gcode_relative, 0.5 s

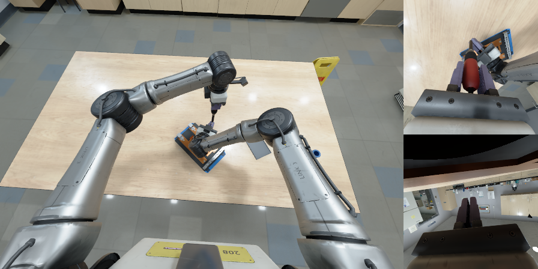R 530 -31 68, 85 -33 -41, 36 93 -1, 3. L 544 -35 258, 0 1 -100, -99 -16 0, 30. Base. Camera 216 3 734, 36 2 -93, 5 -100 0

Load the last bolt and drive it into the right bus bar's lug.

T1 G91 G1 X-2.6 Y-0.6 Z0.6 A0.0 B0.1 C0.0 S0.3
T2 G91 G1 X-0.9 Y0.4 Z-0.4 A0.2 B-0.1 C13.4 S0.0
